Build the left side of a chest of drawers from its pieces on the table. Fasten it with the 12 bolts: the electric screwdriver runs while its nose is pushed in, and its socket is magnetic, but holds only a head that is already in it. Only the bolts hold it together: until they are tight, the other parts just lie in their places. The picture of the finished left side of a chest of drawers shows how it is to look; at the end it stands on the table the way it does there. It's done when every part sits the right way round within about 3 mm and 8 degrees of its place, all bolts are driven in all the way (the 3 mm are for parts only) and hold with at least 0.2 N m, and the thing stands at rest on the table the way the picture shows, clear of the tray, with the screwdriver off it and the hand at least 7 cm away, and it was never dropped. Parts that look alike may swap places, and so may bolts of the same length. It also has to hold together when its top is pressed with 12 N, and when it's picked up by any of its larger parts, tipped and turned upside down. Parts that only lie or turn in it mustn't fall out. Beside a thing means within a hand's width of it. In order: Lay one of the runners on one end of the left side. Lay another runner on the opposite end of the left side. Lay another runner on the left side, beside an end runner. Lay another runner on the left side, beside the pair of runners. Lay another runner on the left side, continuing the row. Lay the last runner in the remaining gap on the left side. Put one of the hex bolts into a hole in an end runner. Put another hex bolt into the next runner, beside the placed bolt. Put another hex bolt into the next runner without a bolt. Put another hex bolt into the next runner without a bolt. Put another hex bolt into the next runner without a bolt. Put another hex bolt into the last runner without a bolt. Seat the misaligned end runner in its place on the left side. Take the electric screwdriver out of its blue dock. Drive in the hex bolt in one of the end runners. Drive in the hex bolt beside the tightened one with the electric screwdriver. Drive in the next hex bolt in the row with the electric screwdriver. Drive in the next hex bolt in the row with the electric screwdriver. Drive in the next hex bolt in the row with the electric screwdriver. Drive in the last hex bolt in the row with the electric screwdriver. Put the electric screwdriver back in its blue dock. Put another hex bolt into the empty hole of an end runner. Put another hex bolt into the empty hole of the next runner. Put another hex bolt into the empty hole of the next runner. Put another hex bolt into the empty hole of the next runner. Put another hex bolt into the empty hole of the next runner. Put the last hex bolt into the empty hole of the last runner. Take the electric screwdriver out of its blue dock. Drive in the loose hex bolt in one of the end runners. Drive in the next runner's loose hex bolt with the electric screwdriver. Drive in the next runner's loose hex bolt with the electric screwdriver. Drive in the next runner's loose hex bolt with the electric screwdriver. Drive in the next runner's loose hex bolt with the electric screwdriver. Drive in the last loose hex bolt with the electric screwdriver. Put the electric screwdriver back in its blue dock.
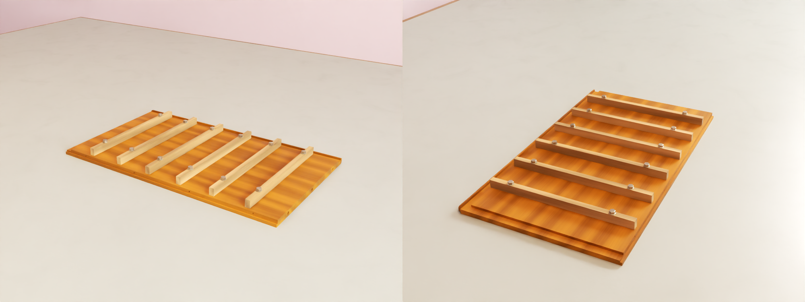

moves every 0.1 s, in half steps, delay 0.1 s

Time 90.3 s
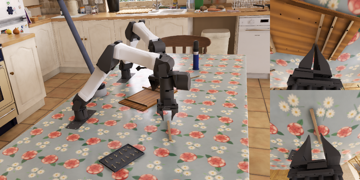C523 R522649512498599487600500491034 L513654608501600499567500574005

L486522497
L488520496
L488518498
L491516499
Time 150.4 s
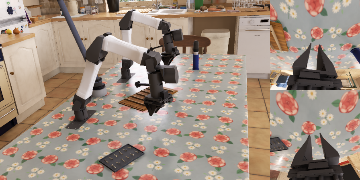C523 R506645516509599496570496571030 L539639672513598489565500576023

R466500391499502496500
R457500392
R451500392499500496500
R447498394497500497500
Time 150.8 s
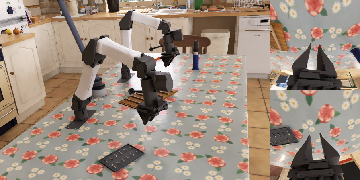C523 R498644495511599494571497570030 L539639672513598489565500576023

R443498398497502497500
R436500398497502499500
R431500402497502499500
R425500409497502499500
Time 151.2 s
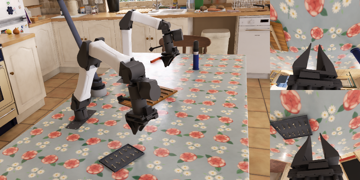C523 R486644477511599490572499569030 L539639672513598489565500576023

R429500423497500499500
R440502440498500501500
R459502456
R478502472
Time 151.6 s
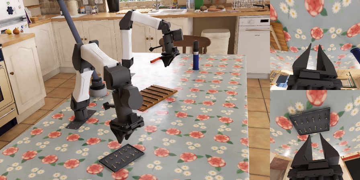C523 R474643465511599488573501568030 L539639672513598489565500576023

R490502485
hold
R499504496
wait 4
R499504496502500499500
hold
hold
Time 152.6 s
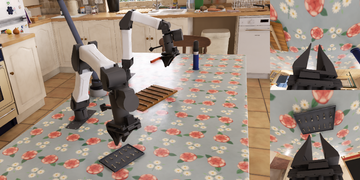C523 R473643463511599487573501569030 L539639672513598489565500576023

R501504497
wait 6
R498506501
R492514507506502504500
R488524518510502509500
R485536527516502513500
R486546529517502515500
R493548526513502512500
